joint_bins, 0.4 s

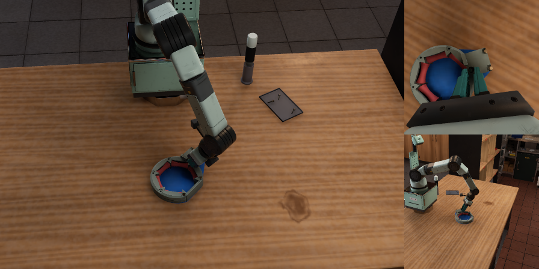R joints -3 62 20 95 -31 56 5, 397 65 51, -37 -26 -89, -61 79 2, 15. Camera 1486 -98 1429, -65 11 -75, 12 99 4

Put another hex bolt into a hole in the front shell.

127 117 130 135 132 128 133 41
